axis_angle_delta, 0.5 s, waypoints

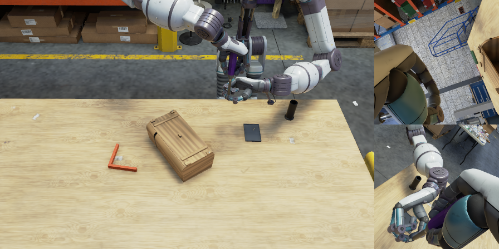R 504 -141 417, 2 -3 -100, -18 98 -3, 19, tips 22 38 154, 33 76 155, 9 78 155. L 505 -147 266, 64 -76 -12, 75 65 -14, 0, tips 24 -49 133, 28 -66 135, 9 -54 87. Base. Camera 1587 -331 1260, -68 1 -73, 1 100 1

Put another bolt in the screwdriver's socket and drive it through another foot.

right position: -0.3 -0.3 -0.9; rotation: -0.66 0.74 -0.07 0.3; gripper: 0.4; thumb: 0.1 1.6 -0.5; index: -0.1 -0.7 -0.2; middle: 0.0 -0.8 -0.3
left position: 0.0 0.0 -0.1; rotation: 1.00 -0.05 0.01 0.5; thumb: 0.0 0.0 0.0; index: 0.0 0.1 0.0; middle: 0.0 0.0 0.0
base: 0.0 0.0 0.0
